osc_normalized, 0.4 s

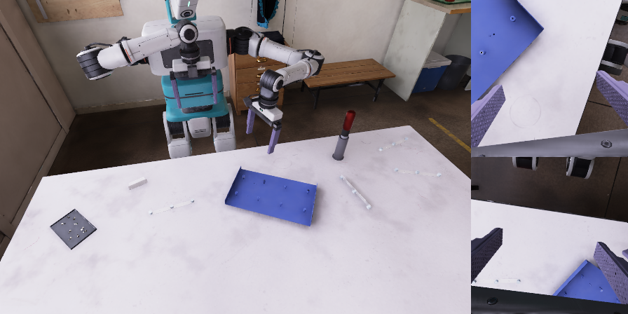R 305 11 271, 0 0 -100, 0 100 0, 128. L 414 234 131, -4 -13 -99, -91 -41 9, 128. Base. Camera 1214 23 801, -73 10 -68, 17 98 -4

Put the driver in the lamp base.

[0.000, 0.000, 0.000, 0.000, 0.000, 0.000, -1.00, 0.077, -0.078, -0.065, 0.164, -0.024, 0.118, -1.00, 0.000, 0.000, 0.000]
